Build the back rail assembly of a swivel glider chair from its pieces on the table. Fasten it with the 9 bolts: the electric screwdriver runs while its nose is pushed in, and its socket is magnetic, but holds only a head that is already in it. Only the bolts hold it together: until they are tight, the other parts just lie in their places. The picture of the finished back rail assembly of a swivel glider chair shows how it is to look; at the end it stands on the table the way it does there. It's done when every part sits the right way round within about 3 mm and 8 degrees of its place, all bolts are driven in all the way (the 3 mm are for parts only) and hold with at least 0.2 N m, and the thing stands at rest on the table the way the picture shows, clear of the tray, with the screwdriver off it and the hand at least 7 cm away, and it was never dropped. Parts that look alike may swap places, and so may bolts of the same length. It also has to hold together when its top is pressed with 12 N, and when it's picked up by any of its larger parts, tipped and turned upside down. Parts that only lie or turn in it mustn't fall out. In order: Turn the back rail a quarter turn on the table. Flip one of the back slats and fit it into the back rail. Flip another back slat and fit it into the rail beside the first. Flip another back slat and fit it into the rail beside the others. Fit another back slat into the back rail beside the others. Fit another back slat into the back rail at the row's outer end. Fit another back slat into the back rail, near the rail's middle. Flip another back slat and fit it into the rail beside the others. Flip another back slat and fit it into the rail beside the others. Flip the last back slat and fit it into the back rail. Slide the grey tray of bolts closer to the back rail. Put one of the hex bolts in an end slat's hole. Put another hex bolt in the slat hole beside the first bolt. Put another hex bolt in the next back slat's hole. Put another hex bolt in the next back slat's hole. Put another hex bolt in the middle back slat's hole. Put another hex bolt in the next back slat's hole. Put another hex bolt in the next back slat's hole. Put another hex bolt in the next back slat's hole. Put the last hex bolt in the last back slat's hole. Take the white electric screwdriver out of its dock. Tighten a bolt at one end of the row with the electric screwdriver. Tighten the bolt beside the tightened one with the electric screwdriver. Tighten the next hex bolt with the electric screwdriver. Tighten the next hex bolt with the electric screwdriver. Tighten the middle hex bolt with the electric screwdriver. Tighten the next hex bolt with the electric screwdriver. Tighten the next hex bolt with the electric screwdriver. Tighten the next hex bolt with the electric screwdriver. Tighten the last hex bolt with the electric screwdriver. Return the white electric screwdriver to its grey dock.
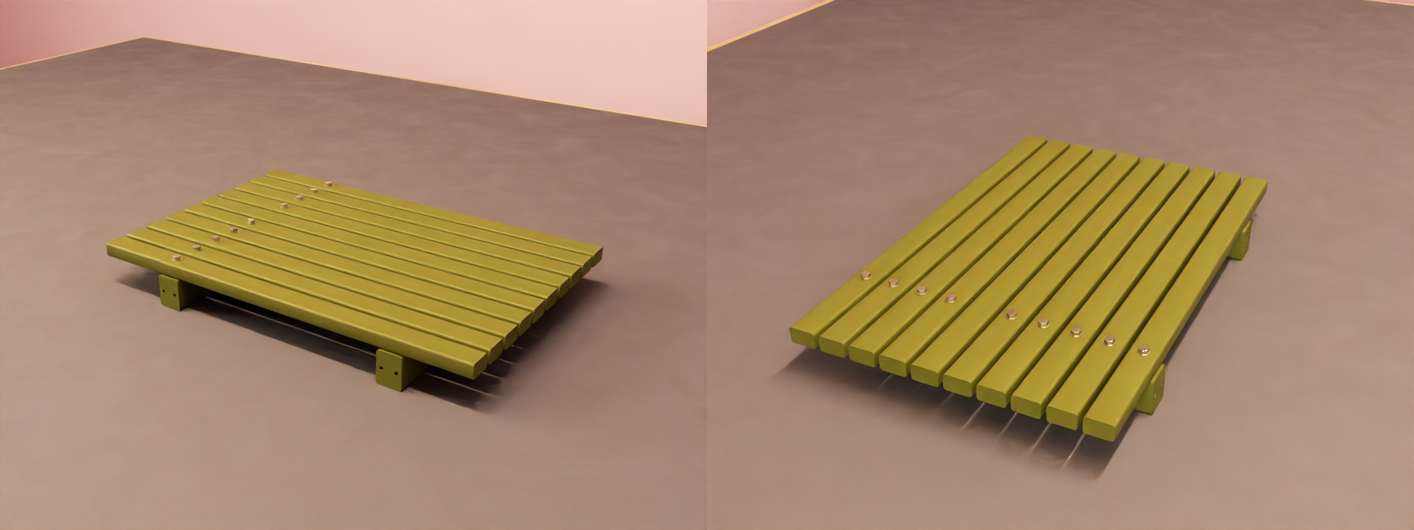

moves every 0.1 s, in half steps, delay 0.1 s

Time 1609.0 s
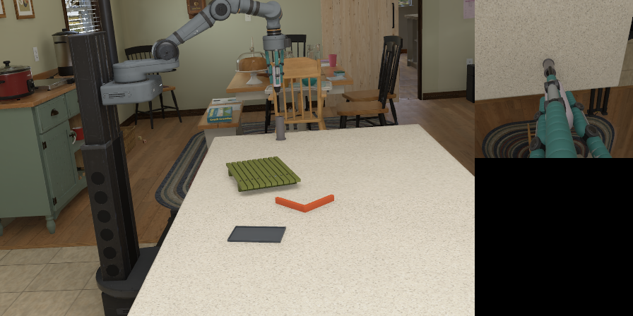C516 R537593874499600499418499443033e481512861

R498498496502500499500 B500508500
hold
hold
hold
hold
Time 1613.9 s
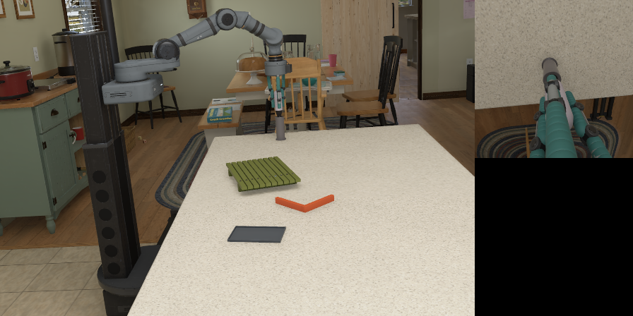C516 R538622878500600499418499442033e486523866

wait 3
R500498500
R500500500
R502504499
R502506499
R500506500
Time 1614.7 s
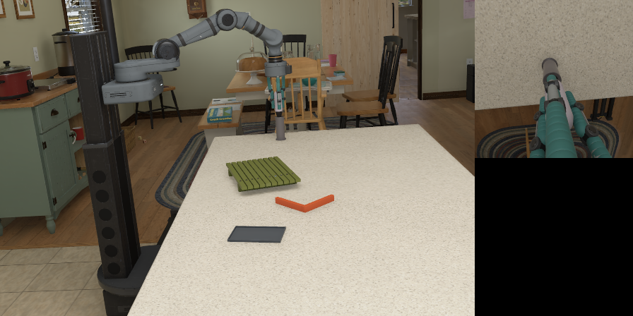C516 R538623878500600499418500442033e487524866

R498504501
R498504501
R498506501
R498496501
hold
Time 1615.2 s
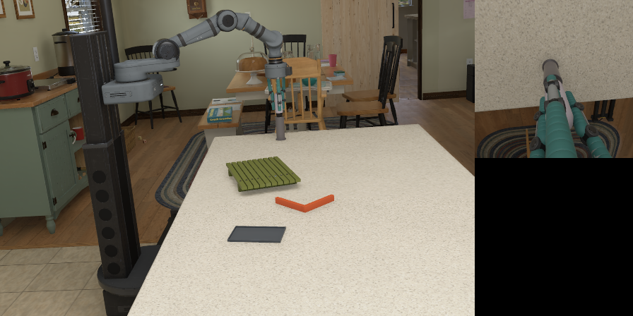C516 R538625878500600499418500442033e487524866

hold
hold
hold
hold
R498500501500500500518
hold
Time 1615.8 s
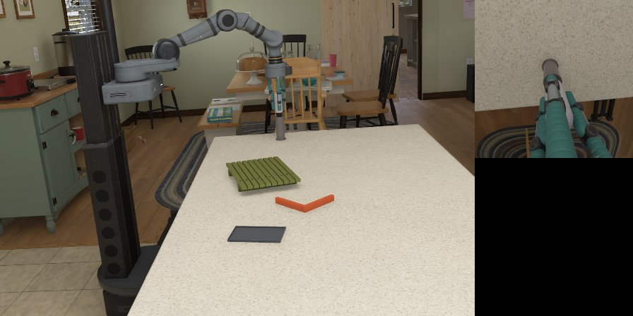C516 R538624878500600499418500442036e486524866

hold
hold
hold
hold
hold
hold
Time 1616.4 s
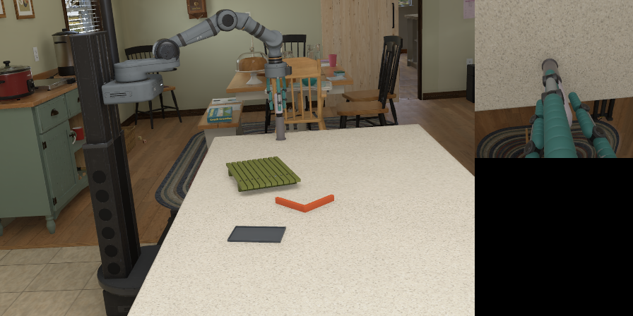C516 R538624878500600499418500442052e486523866

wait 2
R500498500500500500505
R500488500
R500474500
R497458499
R496442500
R496424502
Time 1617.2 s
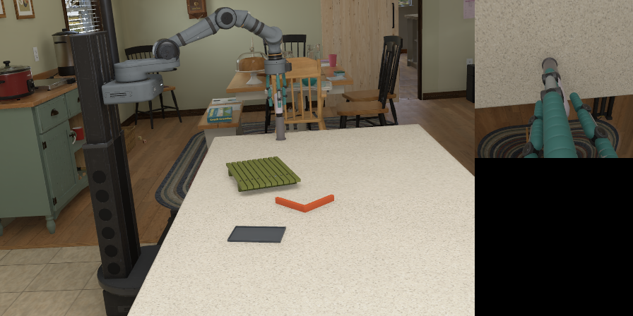C516 R537617878500600499418500442057e484518865

R498418501
R500424500
R499438498
R500458500
R500476500
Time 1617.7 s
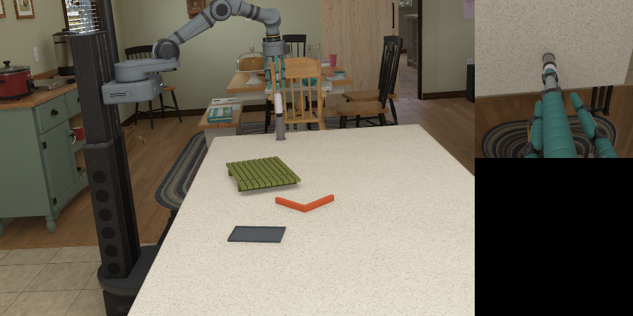C516 R537598878501600499418500442057e481511864

R500490500
hold
hold
hold
hold
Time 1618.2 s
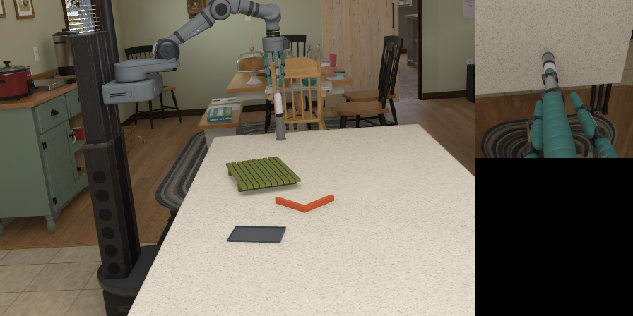C516 R537595878500600499418500442057e481512864

hold
hold
hold
hold
hold
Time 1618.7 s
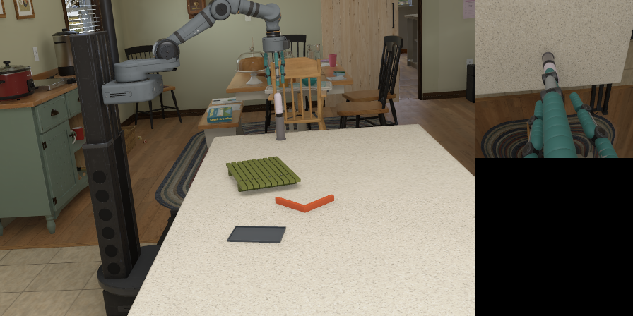C516 R537595878500600499418500442057e481512864

hold
hold
hold
hold
hold
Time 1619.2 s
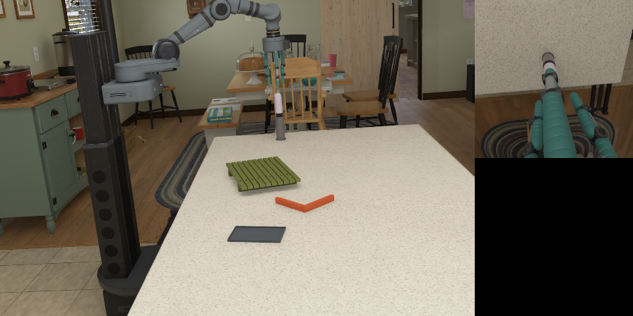C516 R537595878500600499418500442057e481512864

done
